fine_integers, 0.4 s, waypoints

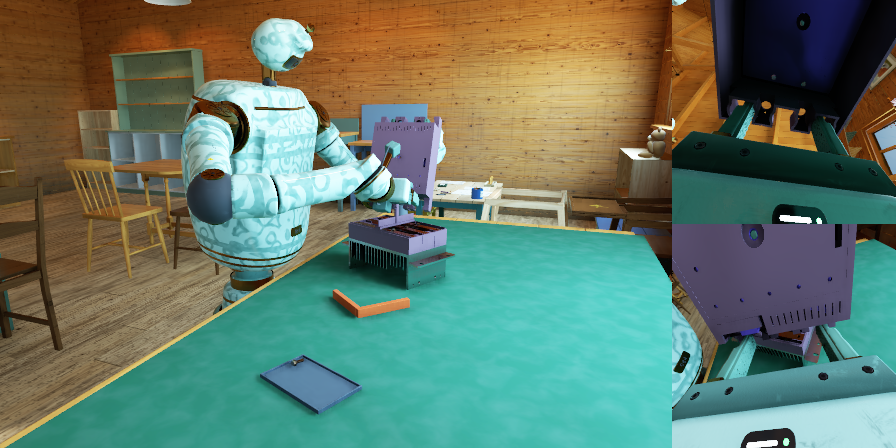R 461 -73 234, -1 93 -37, 100 1 0, 81. L 461 37 400, 1 -93 37, 100 1 0, 71. Base. Camera 800 -1144 445, -41 88 -23, 91 41 -1
46121,-7278,23395,-14740,-14928,-9943,8089,46078,3748,39993,9189,9278,-13572,7112,0,0,0

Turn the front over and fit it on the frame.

45908,-3602,21945,-14762,-14933,-9977,8089,46022,3728,40080,9142,9226,-13592,6094,8,-2,0
